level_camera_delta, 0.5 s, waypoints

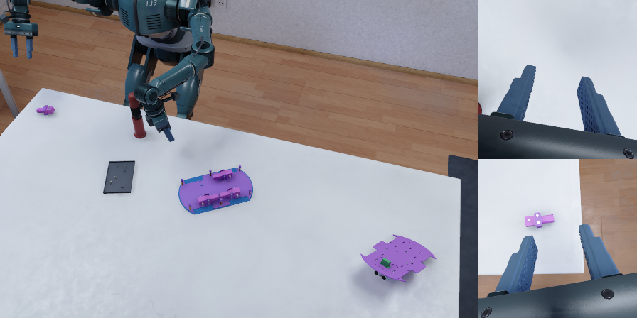R -828 1150 1574, -8 85 -52, -99 0 14, 46. L -252 1283 1284, 26 96 8, 31 -1 -95, 46. Base. Camera 1378, 0 74 67, 100 0 0

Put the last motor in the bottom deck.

R494553481499440499500 L500500500500500500500
